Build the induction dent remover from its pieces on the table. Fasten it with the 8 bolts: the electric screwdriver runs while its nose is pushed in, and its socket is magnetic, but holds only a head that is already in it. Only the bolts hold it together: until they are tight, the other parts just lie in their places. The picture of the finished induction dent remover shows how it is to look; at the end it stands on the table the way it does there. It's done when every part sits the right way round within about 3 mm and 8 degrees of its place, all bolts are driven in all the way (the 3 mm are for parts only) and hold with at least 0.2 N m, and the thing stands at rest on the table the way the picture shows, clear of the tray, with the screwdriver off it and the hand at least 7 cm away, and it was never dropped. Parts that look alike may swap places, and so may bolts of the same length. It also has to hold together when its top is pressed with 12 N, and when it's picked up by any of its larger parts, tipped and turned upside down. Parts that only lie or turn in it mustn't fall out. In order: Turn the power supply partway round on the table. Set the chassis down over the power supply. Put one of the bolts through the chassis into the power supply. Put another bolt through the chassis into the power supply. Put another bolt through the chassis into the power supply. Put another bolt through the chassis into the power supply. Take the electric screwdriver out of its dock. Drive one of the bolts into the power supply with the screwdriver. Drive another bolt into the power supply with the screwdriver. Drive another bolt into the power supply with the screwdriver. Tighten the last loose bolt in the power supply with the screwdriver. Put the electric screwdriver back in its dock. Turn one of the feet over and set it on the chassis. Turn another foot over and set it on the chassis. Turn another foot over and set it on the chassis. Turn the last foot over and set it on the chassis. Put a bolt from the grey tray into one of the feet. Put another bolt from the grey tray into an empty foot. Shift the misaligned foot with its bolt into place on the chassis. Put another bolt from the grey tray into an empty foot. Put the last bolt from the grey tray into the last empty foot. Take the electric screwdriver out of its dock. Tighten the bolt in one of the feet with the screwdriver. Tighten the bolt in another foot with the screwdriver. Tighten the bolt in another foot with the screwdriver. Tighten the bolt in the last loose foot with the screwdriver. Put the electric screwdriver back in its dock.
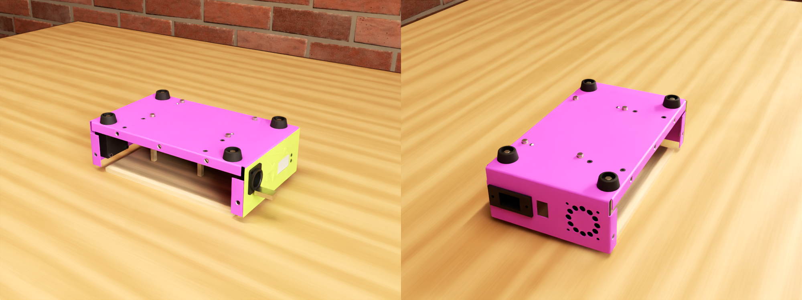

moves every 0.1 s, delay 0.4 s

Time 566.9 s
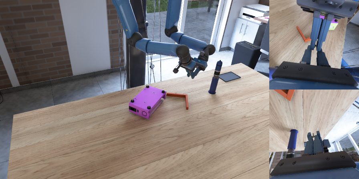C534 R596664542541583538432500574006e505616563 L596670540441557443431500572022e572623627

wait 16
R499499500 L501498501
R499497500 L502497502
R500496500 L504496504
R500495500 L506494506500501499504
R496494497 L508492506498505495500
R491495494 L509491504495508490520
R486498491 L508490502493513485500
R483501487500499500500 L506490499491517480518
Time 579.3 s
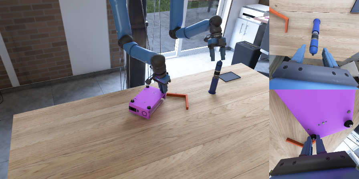C534 R550675507523595520432501574017e491619562 L632638536511586451597501523058e580623619

hold
R499500501
hold
R499500500501500500515
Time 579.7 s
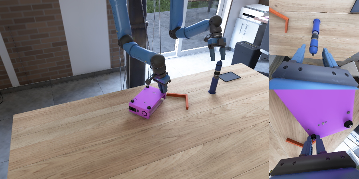C534 R549675507523595520432501574017e491619561 L632638536511586451597501523058e580623619

R500500500501500500511
hold
hold
hold
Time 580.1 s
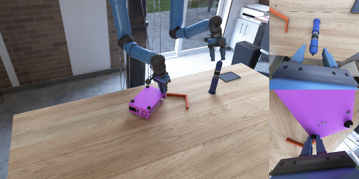C534 R549675507524595520432501574017e491619561 L632638536511586451597501523058e580623619

hold
R500499500
R500496500
R500492500
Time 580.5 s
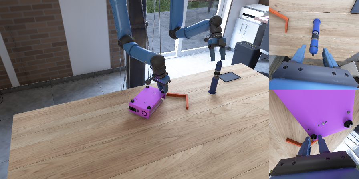C534 R549675507524595521432501574032e491619561 L632638536511586451597501523058e580623619

R500494500
hold
hold
hold
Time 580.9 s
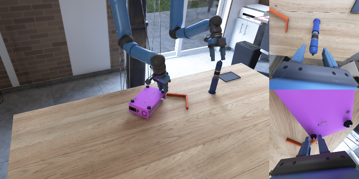C534 R549674507524595521432501574028e491619561 L632638536511586451597501523058e580623619

hold
hold
hold
hold
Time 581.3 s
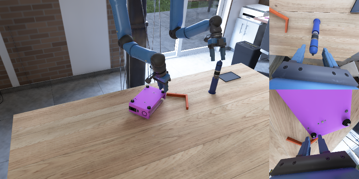C534 R549673507524595521432501574028e491619561 L632638536511586451597501523058e580623619

hold
hold
hold
hold
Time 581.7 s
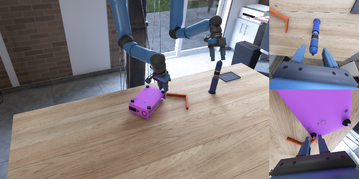C534 R549673507524595521432501574028e491619561 L632638536511586451597501523058e580623619

hold
hold
hold
hold
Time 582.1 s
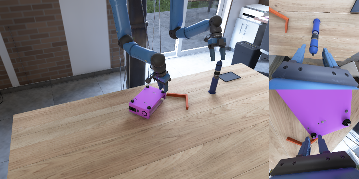C534 R549673507524595521432501574028e491619561 L632638536511586451597501523058e580623619

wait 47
L500501499
L501507495
L502515491
L503523487
L503528484
L503527484
L503522487
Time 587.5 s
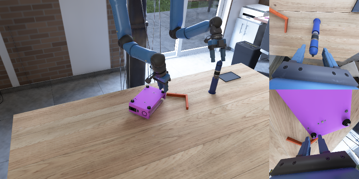C534 R549673507524595521432501574028e491619561 L632641534511586451597501523058e580623619

L502514493
L500507497
L500502498
hold
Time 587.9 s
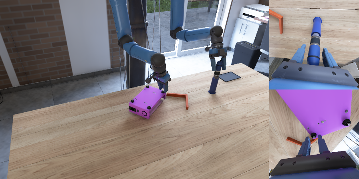C534 R549673507524595521432501574028e491619561 L634652528511587451597501523058e581622617

hold
L500500501500500500460
L500500501500500500460
L500499500500500500460
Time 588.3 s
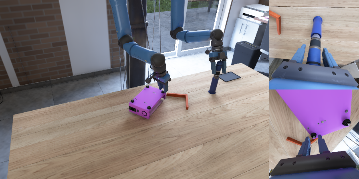C534 R549673507524595521432501574028e491619561 L634655526511586451597501523058e581622616

hold
hold
hold
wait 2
L500500500500500500460
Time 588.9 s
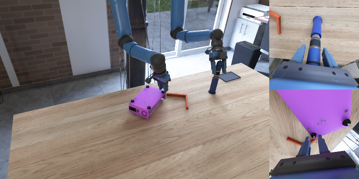C534 R549673507524595521432501574028e491619561 L634655526511586451597501523058e581622616

L500500500500500500490
L500500500500500500490
L500500500500500500490
hold
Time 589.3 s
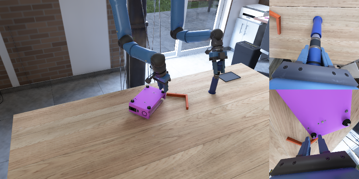C534 R549673507524595521432501574028e491619561 L634655526511586451597501523038e581622616

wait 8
L500499501
L500498501
L500493500
L500486500
L499478500
L499471502
L499465502
L499461500
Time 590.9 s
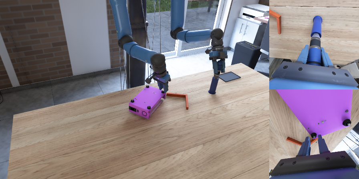C534 R549673507524595521432501574028e491619561 L634653526511586451597501523038e581622616

L499461499
L500464500
L501471501
L501480501
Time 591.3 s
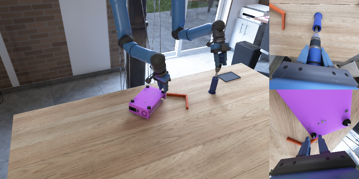C534 R549673507524595521432501574028e491619561 L634638527511586451597501523038e585622612

L500489501
L500495500
L500498500
hold
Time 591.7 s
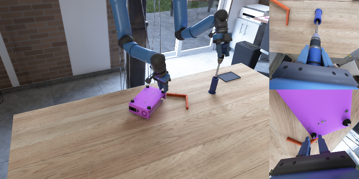C534 R549673507524595521432501574028e491619561 L634626527511586451597501523038e588621608

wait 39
R500499500
R500497501
R500494501
R498491500 L498498500
R495489498500501500500 L494498498500502500500
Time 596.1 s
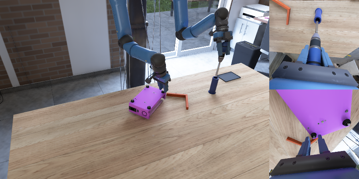C534 R549673507524595521432501574028e491619561 L634624527511586451597501523038e589620607

R485489494501504499500 L482498492500507500500
R474492491501508498500 L468499485500513500500
R466496488502511497500 L458499484501517500500
R461499486503512497500 L453500485501518500500
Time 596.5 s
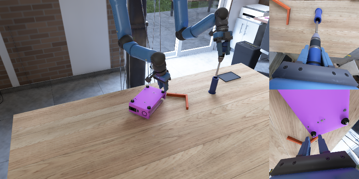C534 R549670507524595521433501574028e491619561 L634624526511586451597501523038e589620606

R460500487502513497500 L451502486501519501500
R461500487502513497500 L451504487501520501500
R461499488502513498500 L451504488501520500500
R461497489502514498500 L450504488500520500500
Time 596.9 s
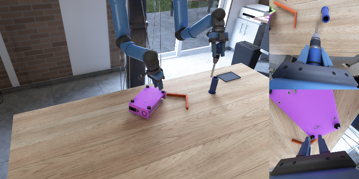C534 R537667502530593520443501582028e485620563 L619624520500587450600501502038e587620604

R461496489501514498500 L450502489500519501500
R461497489501514498500 L450500490500519501500
R460497489501514497500 L451499490500519500500
R459497488500514497500 L452499490500519500500
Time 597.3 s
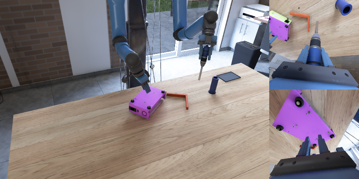C534 R521667497537592516459500591028e481621564 L600626514487588454597501476038e584620603

R459496489500514498500 L452500491499519501500
R459495490500514498500 L452501493499519501500
R458495492499514498500 L450498493499518500500
R460495494499514498500 L452497493498517500500
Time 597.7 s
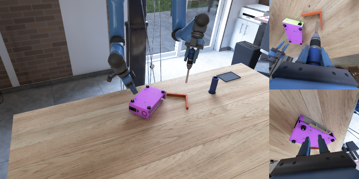C534 R504665491544590509480500598028e477621565 L578628509474588460586501449038e581619598

R468496496499511498500 L461500495498514500500
R478497498500508499500 L473504498499510500500
R489498500500504500500 L487505500
L497505501500501501500
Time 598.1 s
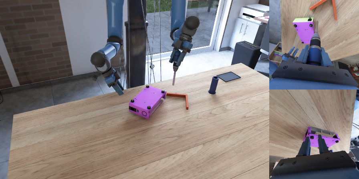C534 R485663486548588499502500600028e473621565 L556628505463587468567501426038e577617592

L501503502
hold
hold
hold
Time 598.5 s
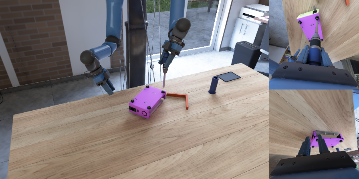C534 R474662485550586492515501599028e470621565 L543630503459587472555499417038e574616589

hold
hold
hold
hold
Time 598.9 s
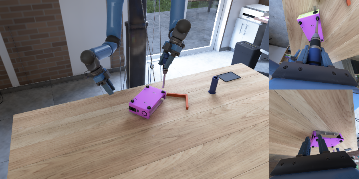C534 R475662485549587492515501599028e470621565 L544631503458587472555500416038e574616590

hold
hold
hold
R500500500
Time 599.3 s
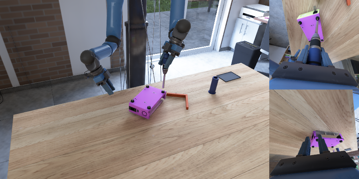C534 R475662485549587492514501599028e470621565 L544631503458587472555500417038e574616590

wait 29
L500503501
L501508502
L501509502
L500508502
L500506502
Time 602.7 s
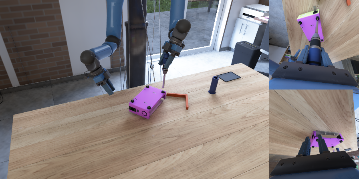C534 R475662485549587492514501599028e470621565 L544632503458587472555500417038e574617590

L500504501
L501503500
L501502500
L501501500
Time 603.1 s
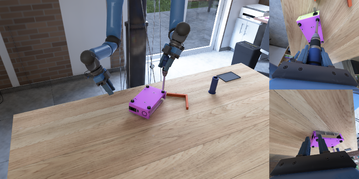C534 R475662485549587492514501599028e470621565 L544635504458587472555500416038e574617592

L500502499
L500502498
R500500500 L499502498
L500502499
